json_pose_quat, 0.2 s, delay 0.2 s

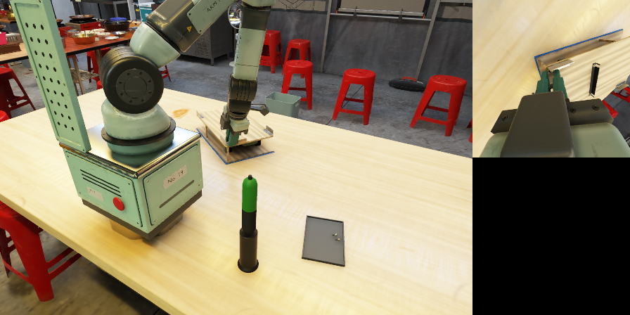R 348 -46 85, 20 32 -93, 50 78 37, 12. Camera -430 -567 579, 72 46 -51, 54 -84 -1
{"arm": {"position": [0.348, -0.046, 0.085], "rotation": [0.054, 0.273, 0.943, 0.183], "gripper": 0.012}}

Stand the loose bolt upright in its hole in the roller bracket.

{"arm": {"position": [0.349, -0.046, 0.085], "gripper": 0.009}}
